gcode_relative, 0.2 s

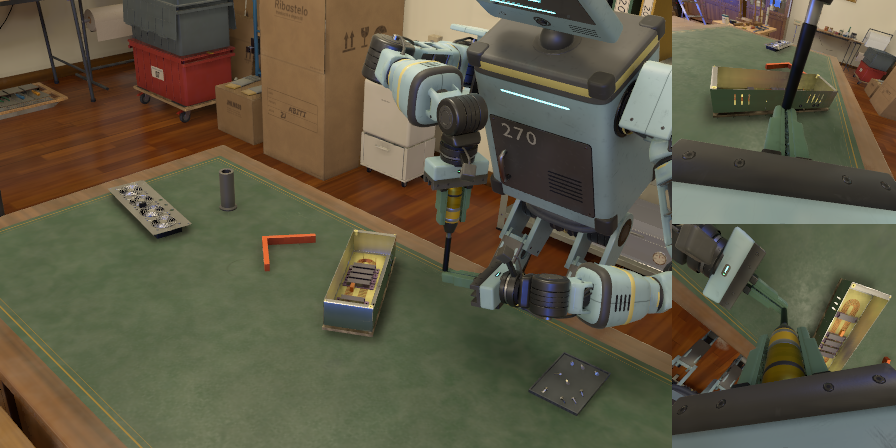R 500 52 253, -1 0 -100, 89 -46 0, 33. L 497 61 117, 17 -97 -18, -98 -17 0, 2. Base. Camera 1550 775 918, -62 -62 -48, -71 70 2

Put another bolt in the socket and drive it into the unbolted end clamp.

T1 G91 G1 X0.0 Y0.0 Z0.0 A0.0 B0.0 C0.0 S0.4
T2 G91 G1 X0.0 Y0.0 Z0.0 A0.0 B0.0 C0.0 S0.0
